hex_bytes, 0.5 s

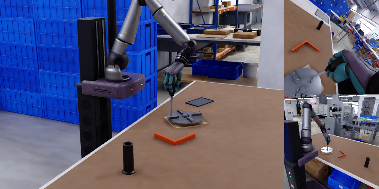R 142 506 1764, -8 99 -8, -74 -12 -67, 20, tips 16 31 124, 24 63 124, 7 67 124, -10 43 56, -22 42 50. Base. Camera 682, 0 29 96, 100 1 0

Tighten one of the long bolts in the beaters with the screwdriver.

7E77F481080D86C3B4F30800800800800800800800800800800800800800800800800800800
